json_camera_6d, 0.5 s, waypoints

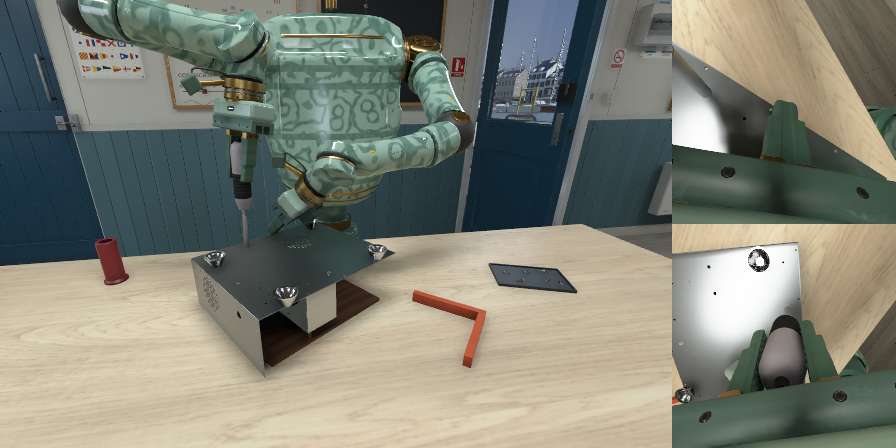R -172 -92 563, -14 95 28, -77 -28 57, 31. L -133 8 676, -64 55 53, 43 -32 85, 0. Base. Camera 364, -1 -94 -35
{"right": {"position": [-0.172, -0.092, 0.563], "rotation": [-0.622, 0.135, -0.772, -0.771, -0.278, 0.573], "gripper": 0.031}, "left": {"position": [-0.133, 0.008, 0.676], "rotation": [-0.634, -0.772, 0.031, 0.427, -0.316, 0.847], "gripper": 0.000}, "base": [0.000, 0.000, 0.000]}

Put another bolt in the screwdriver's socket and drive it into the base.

{"right": {"position": [-0.172, -0.084, 0.564], "rotation": [-0.620, 0.134, -0.773, -0.771, -0.286, 0.569], "gripper": 0.023}, "left": {"position": [-0.133, 0.019, 0.681], "rotation": [-0.648, -0.761, 0.038, 0.430, -0.324, 0.843], "gripper": 0.000}, "base": [0.000, 0.000, 0.000]}
